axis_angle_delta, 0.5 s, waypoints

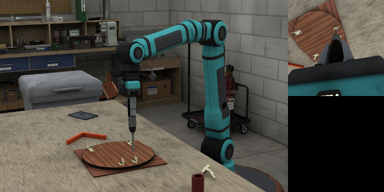R 632 272 214, 2 9 -100, 17 98 9, 31. Camera 1220 1724 644, -39 -89 -23, -91 41 -2

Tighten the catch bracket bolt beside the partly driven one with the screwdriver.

position: -0.4 -1.0 -1.6; rotation: 0.99 -0.16 0.00 6.3; gripper: 0.0
